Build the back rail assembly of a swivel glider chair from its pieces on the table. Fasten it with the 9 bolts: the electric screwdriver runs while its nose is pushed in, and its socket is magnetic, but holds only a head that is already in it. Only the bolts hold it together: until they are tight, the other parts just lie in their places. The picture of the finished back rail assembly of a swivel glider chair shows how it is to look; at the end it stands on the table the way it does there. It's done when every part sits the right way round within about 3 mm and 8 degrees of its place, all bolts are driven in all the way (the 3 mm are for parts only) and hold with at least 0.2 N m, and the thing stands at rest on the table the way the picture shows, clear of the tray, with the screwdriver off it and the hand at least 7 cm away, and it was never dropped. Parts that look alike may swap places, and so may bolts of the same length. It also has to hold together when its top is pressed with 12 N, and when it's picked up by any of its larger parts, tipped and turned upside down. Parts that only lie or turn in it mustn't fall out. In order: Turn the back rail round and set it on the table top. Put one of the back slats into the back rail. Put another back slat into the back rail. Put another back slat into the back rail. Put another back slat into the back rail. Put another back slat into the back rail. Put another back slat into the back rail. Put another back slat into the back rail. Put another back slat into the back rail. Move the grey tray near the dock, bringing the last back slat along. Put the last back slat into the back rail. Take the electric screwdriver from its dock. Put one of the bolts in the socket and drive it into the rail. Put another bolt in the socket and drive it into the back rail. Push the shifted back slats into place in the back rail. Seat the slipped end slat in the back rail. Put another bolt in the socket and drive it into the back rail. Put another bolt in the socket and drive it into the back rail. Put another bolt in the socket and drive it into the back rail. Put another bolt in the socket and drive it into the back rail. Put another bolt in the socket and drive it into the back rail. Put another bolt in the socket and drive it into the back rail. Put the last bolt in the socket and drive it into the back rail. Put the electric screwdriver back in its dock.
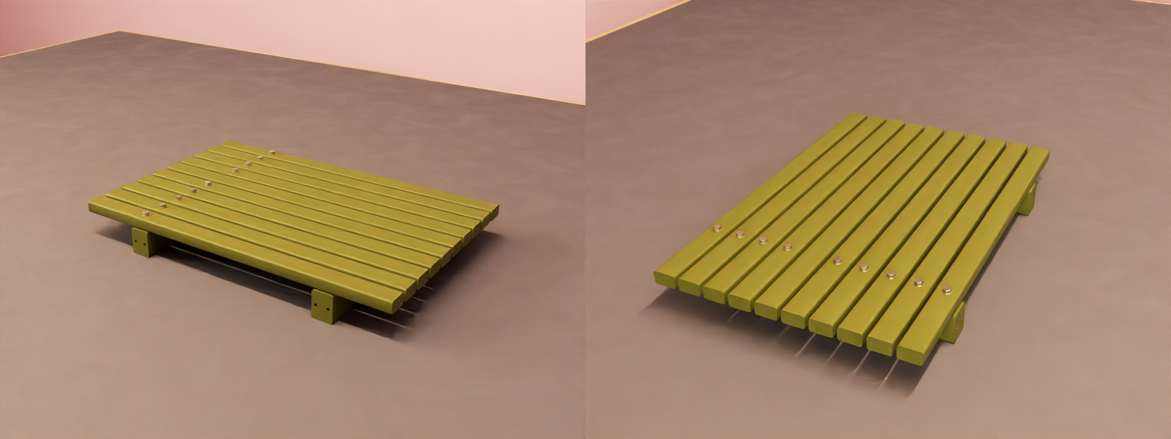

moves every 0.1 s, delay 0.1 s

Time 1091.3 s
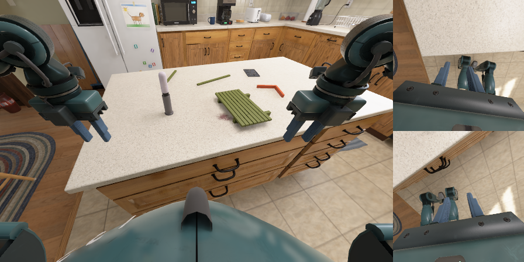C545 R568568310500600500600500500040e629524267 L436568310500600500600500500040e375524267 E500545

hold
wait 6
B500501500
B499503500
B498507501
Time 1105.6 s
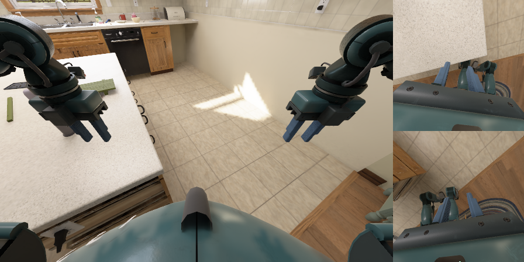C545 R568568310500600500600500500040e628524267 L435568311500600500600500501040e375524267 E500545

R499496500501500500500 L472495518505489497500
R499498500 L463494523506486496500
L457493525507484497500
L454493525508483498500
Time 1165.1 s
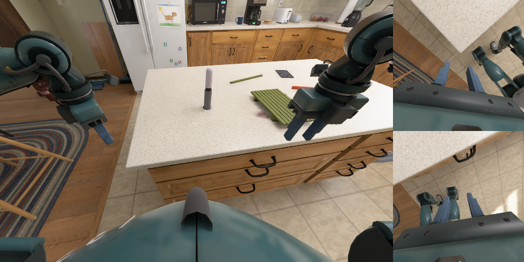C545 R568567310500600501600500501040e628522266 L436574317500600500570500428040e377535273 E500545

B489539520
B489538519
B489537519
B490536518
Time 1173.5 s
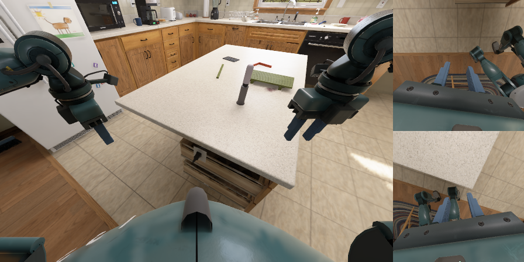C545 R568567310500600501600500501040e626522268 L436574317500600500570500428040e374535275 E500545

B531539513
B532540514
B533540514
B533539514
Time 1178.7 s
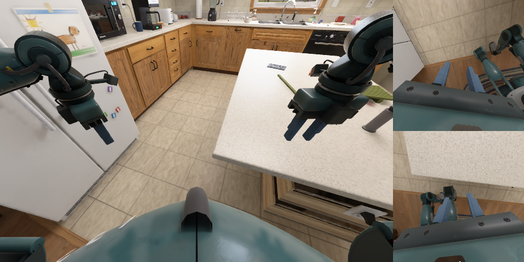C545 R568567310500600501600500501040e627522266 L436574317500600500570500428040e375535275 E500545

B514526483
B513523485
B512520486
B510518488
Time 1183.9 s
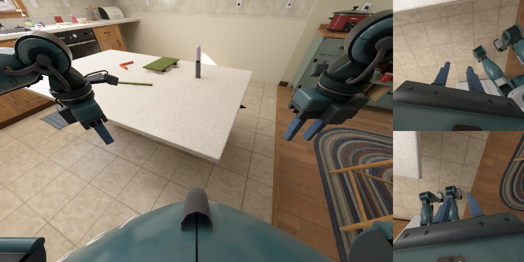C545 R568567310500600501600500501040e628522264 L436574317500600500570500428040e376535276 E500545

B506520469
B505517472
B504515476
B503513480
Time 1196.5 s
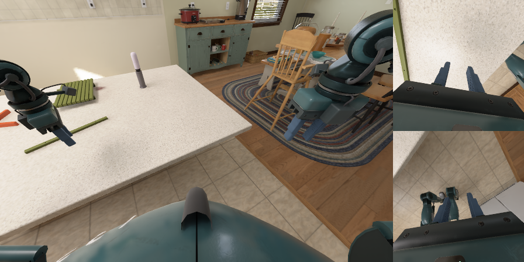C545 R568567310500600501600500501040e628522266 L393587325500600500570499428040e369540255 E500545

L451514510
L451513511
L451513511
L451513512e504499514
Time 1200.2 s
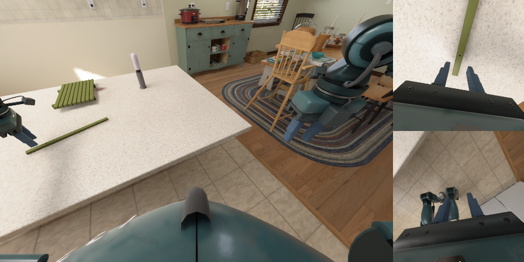C545 R568568310500600501600500501040e629522266 L340603337500600500570500429040e375545271 E500545

L500509501
L500514501500500500493
L500515501
L501514501500500501491
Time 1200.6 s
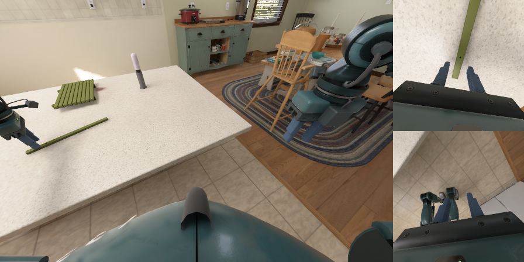C545 R568568310500600501600500501040e629522266 L339607337500600500570500429034e375546272 E500545

L501513501
L500510501
hold
hold
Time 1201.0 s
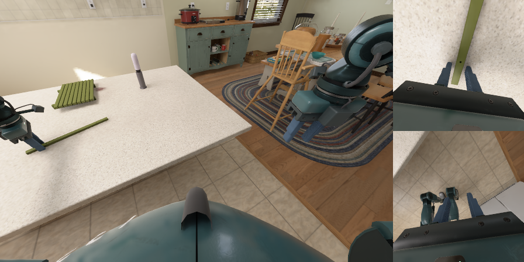C545 R568568310500600501600500501040e629522266 L340612338499600500570500429033e376548272 E500545

L499500499500500500468
hold
L500500500
hold
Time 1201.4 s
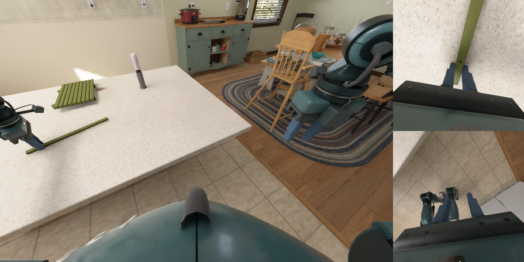C545 R568568310500600501600500501040e629522266 L340612337499600500570500429017e376548272 E500545

hold
L500500500
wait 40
R500500500500502500510 L500497500
R500501502500507500500 L500486500
R500502503500513500518 L503475500
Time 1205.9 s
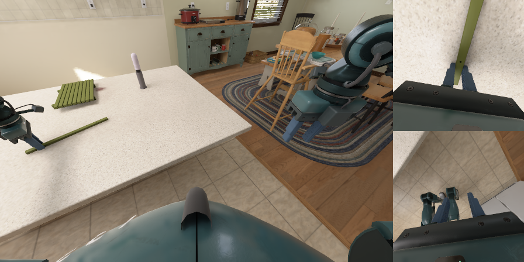C545 R568568310500600501600500498047e629522266 L340611337499600500570500429017e376548272 E500545

R500503503500516500500 L513470501
R500503504500517500514 L524471502
R500503504500517500500 L537477502
R500503504500517500514 L546484503
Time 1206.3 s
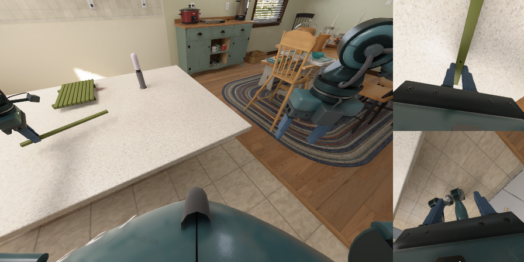C545 R568570312500600501596500472072e628522267 L349598338499600500570501429017e373543267 E500545

R500503504500518500500 L550488502
R500503504500518500513 L551488502
R500503503500517500500 L552487502
R500503503500517500513 L553487503
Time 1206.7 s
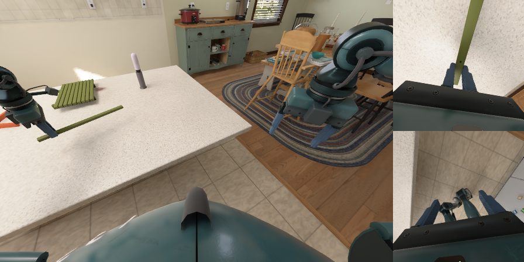C545 R568571314500600500585500448094e628522268 L371592339499600500570501429017e372542264 E500545

R500503504500517500500e499496501 L553487502
R500503504500517500507 L553488501
R499503504501518500500 L552488501
R499503504500519500500 L551489501
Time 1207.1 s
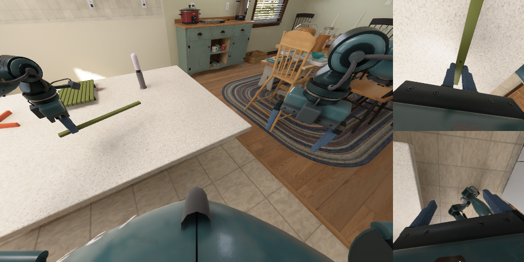C545 R568572315500600501571500430110e627521268 L391588339499600500570501429017e373542266 E500545

R500503504500517500500 L551488502e508495517
R501502503500513500500 L550487503
R501501502500507500500 L550488503
L549490503
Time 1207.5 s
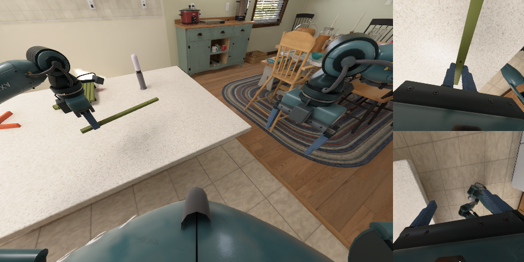C545 R568575317500600501553500415110e627521269 L412584340499600500570500429017e377542274 E500545

L550489501
L552488500e518493525
Re500501499 L552487500
L551488501e524493526
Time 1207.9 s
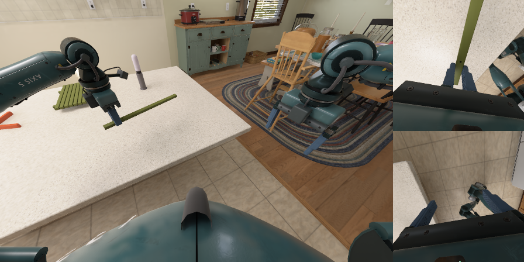C545 R568575317500600501553500415110e627522269 L434580341499600500570500429017e384541285 E500545

L550489502
L546487503
L537491502
L526495502e515491511
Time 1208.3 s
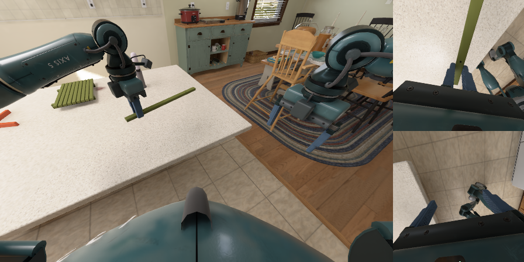C545 R568572317500600501553500415110e626520269 L454572342499600499570500429017e395535296 E500545

L513498501
hold
hold
hold
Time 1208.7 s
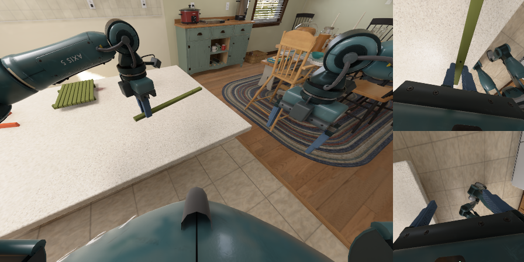C545 R568573317500600500553500415110e627521269 L459572342499600499570500429017e400533300 E500545

hold
B500501502
B499504507
L500500500501500499500 B496509515
B494515524
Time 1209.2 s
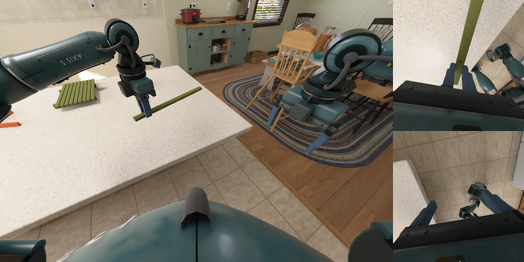C545 R568573317500600500553500415110e625521270 L459572342499600499570500429017e398533298 E500545

B492520533
B491525540
B489528546
B488531551
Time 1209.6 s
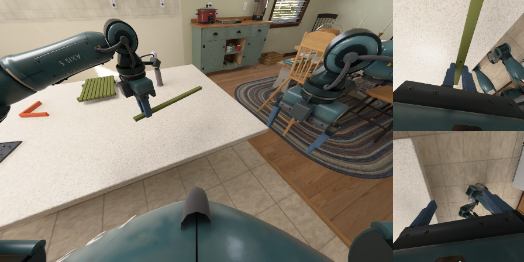C545 R568573317500600500553500415110e626521269 L459572342500600500570500429017e399533299 E500545

B487533556
B486535559
B485537560
B485537560
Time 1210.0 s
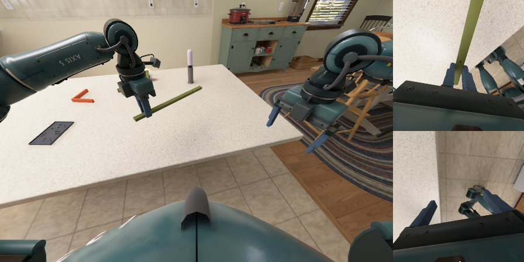C545 R568573317500600500553500415110e626521269 L459572342500600500570500429017e399533299 E500545

B485536560
B486534558
B487531553
B489529548
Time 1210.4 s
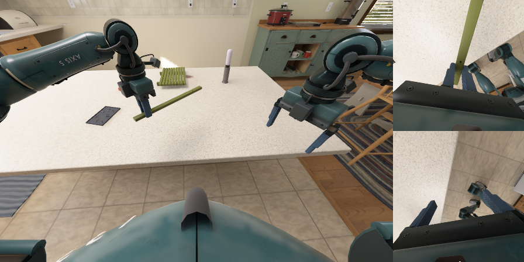C545 R568573317500600500553500415110e627521269 L459572342500600500570500429017e399533299 E500545

B490526542
B492522536
B494517528
B496511520
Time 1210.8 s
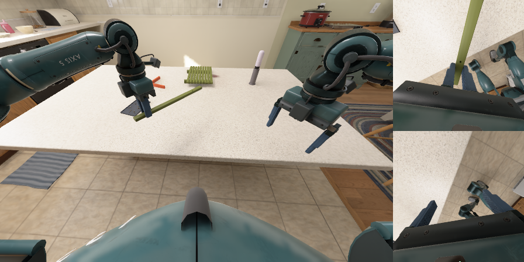C545 R568573317500600500553500415110e627521269 L460572342500600500570500429017e400533299 E500545

B498506511
B500503506
B503505509
B507510519
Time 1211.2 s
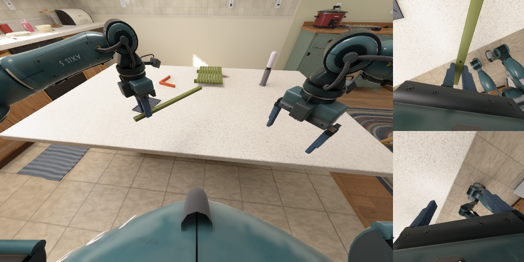C545 R568573317500600500553500415110e626521270 L459572342500600500570500429017e398533299 E500545

B511517530
B514523540
B516528549
B518531556
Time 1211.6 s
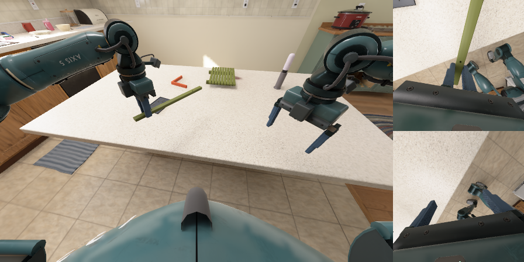C545 R568573317500600500553500415110e626521269 L459572342500600500570500429017e399533299 E500545

B520534561
B522536565
B522538568
B522537568
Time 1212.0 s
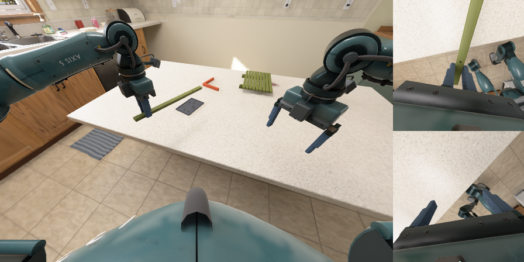C545 R568573317500600500553500415110e623521273 L459572342500600500570500429017e395533298 E500545

B521537566
B520534562
B519531557
B517527550
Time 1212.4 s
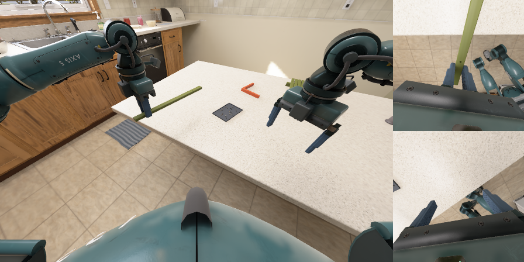C545 R568573317500600500553500415110e627521269 L459572342500600500570500429017e399533299 E500545

B514523541
R500500499 B511518532
B507511521
B503505511
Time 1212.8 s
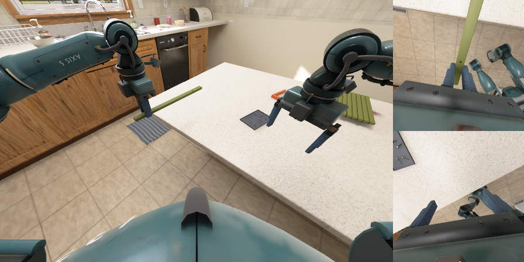C545 R568573317500600500553500415110e627521269 L460572342500600500570500429017e400533299 E500545

hold
hold
hold
hold
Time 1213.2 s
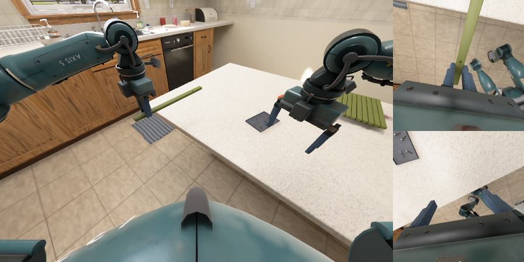C545 R568573317500600500553500415110e627521269 L459572342500600500570500429017e399533299 E500545

hold
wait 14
R501502504
R504507514
R507512527
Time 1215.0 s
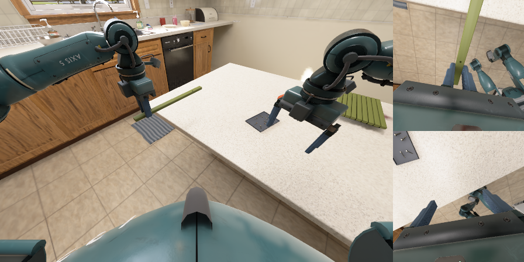C545 R568573317500600501553500415110e626521269 L459572342500600500570500429017e399533299 E500545

R510517538
R511520544
R512521546
R513521547e484503524
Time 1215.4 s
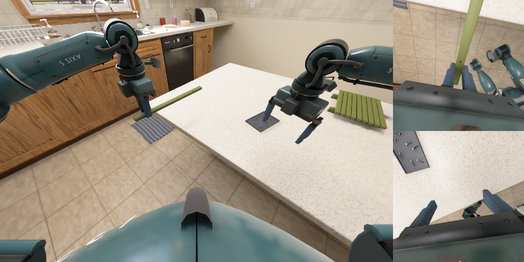C545 R573581334500600500553500415110e621523279 L459572342500600500570500429017e399533299 E500545

R513521549
R512520549
R513520549
R513520549501499500500
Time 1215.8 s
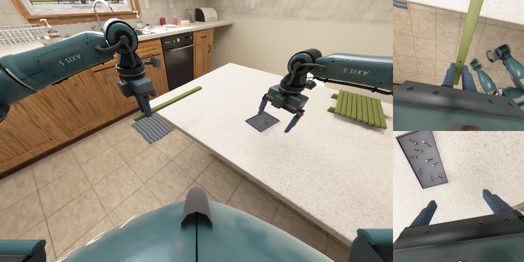C545 R577589352500600500553500415110e615525288 L459572342500600500570500429017e399533299 E500545

R513520549
R512519544
R509516535
R506511523
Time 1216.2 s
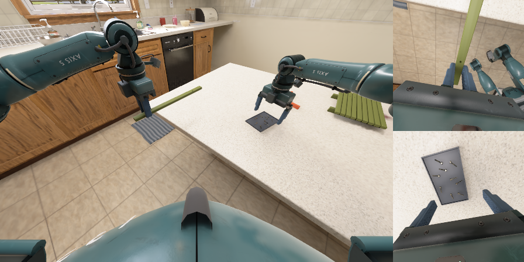C545 R584598374500600499554500416110e599533303 L459572342500600500570500429017e399533299 E500545

R503504511
hold
R500499501
hold
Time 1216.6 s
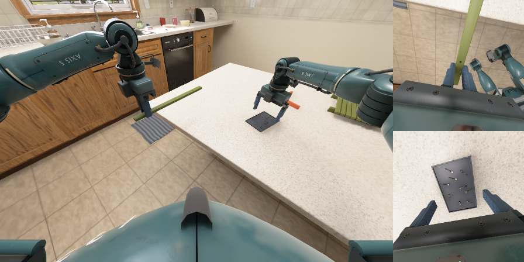C545 R585600378500600500554500416110e596535305 L459572342500600500570500429017e399533299 E500545

hold
hold
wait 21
R501504500
R502511502
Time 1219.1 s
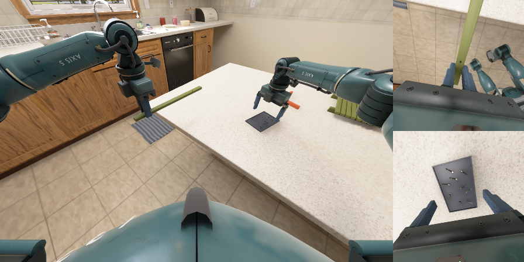C545 R585600378500600500554500416110e596535304 L459572342500600500570500429017e399533299 E500545

R503517503
R503520502
R503518501
R501514500
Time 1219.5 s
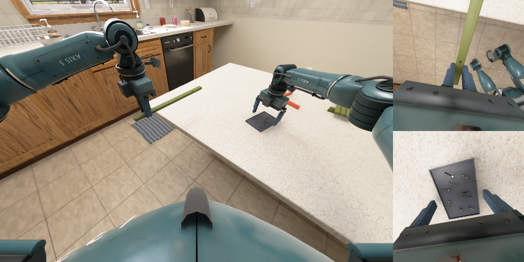C545 R586608379500600500554500416110e594540306 L459572342500600500570500429017e399533299 E500545

R500509500
R500505500
hold
hold
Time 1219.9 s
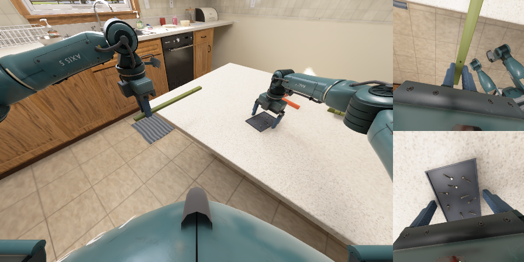C545 R586611379500600500554500416110e594541306 L459572342500600500570500429017e399533299 E500545

R500500500501500500460
R500500500501500500460
R500499500500500499460
R500499500500500499460
R500499500500500500490
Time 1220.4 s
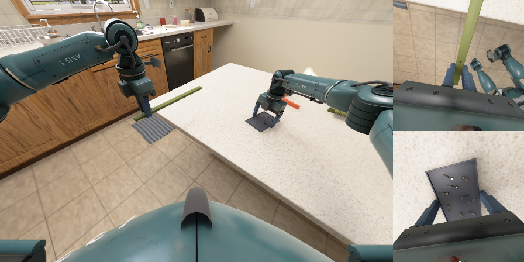C545 R586611379500600501554501416096e594541305 L459572342500600500570500429017e399533299 E500545

R500499500499500500490
R500499500499500500490
hold
hold
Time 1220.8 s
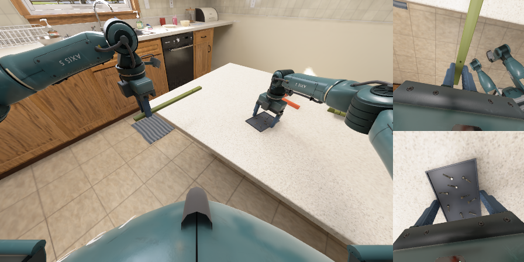C545 R586611379500600501554501416096e594541305 L459572342500600500570500429017e399533299 E500545

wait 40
R500493500
R500484501
R500475502
R499468501501500500500
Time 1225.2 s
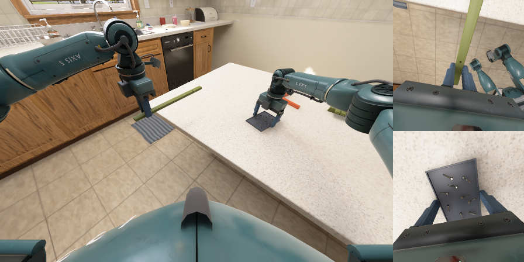C545 R586609379500600500554500416096e594540305 L459572342500600500570500429017e399533299 E500545

R497469497501501500500
R494471493500503500500
R487478486500505500500e512482492
R480486480500508500500
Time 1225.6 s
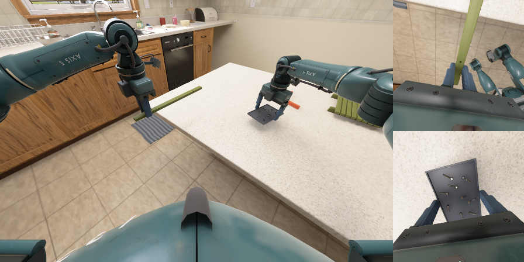C545 R585597378501600501551500414096e598532303 L459572342500600500570500429017e399533299 E500545

R475493474500510500500
R475495473500511500500
R474496473500511500500
R474496473500511501500
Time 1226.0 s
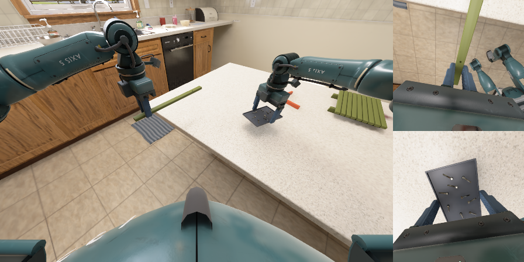C545 R576595368501600501540500408096e603528299 L459572342500600500570500429017e399533299 E500545

R474496473500511501500
R475496474500510500500
R475496474500510500500e502491496
R475497473500511500500
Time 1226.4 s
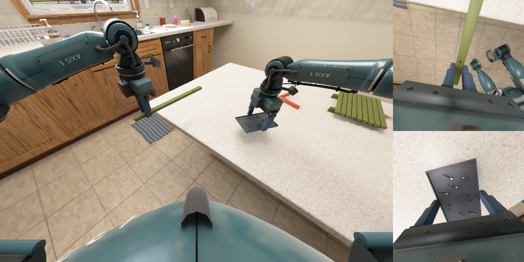C545 R565594357501600501524501403096e607525296 L459572342500600500570500429017e399533299 E500545

R475497472499511500500
R475497472499510500500
R477496474500509501500
R481496479500508501500
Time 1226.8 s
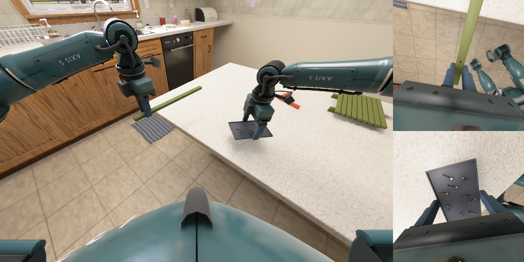C545 R554594345501600501508500400096e607522294 L459572342500600500570500429017e399533299 E500545

R488496486500506500500
R494497494
hold
hold
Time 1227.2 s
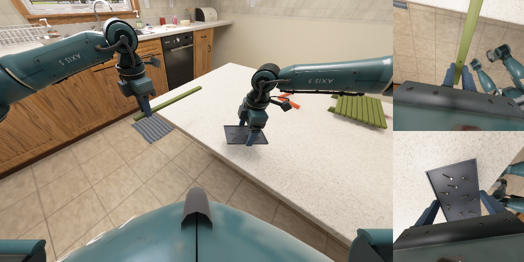C545 R549594339501600501500501400096e606521294 L459572342500600500570500429017e399533299 E500545

hold
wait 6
B498498499
B495494497
B492490495
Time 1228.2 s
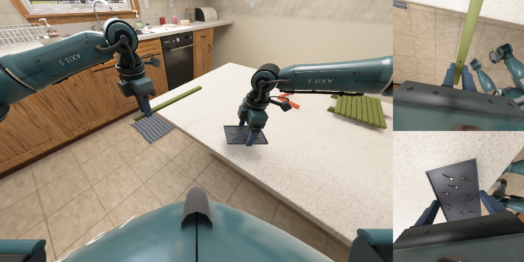C545 R549594339501600501500501400096e607521294 L460572342500600500570500429017e400533299 E500545

B490487493
B487484491
B485481489
B482478488
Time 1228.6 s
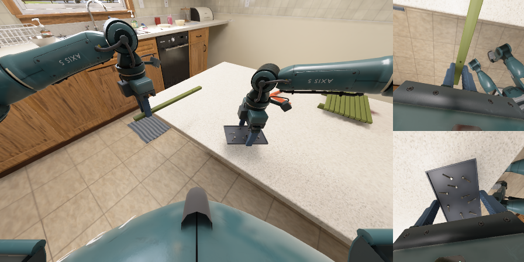C545 R549594339501600501500501400096e605521296 L459572342500600500570500429017e398533299 E500545

B480475487
B478473485
B476470483
B474468482
